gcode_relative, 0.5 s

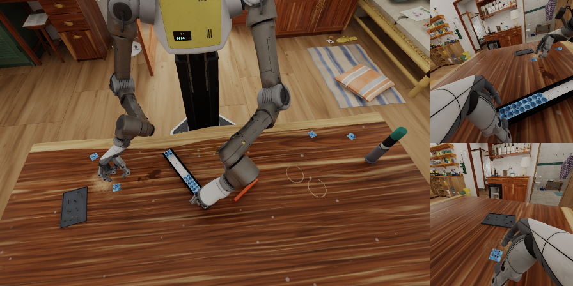R 541 -376 36, 57 10 -82, 14 -99 -2, 24, tips 15 22 122, 17 78 124, 7 47 80, -11 43 71. L 658 -27 61, -27 -19 -94, -53 85 -2, 21, tips 15 -25 122, 17 -77 124, 7 -47 80, -11 -44 71. Base. Camera 975 4 869, -56 4 -83, 10 99 -2

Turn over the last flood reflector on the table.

T1 G91 G1 X0.0 Y0.0 Z0.0 A0.0 B0.0 C0.0 S23.7
T2 G91 G1 X-3.8 Y5.0 Z10.1 A0.0 B0.0 C0.0 S23.7
T2 M100 (thumb) -0.2 1.1 0.0
T2 M100 (index) 0.0 -1.1 0.0
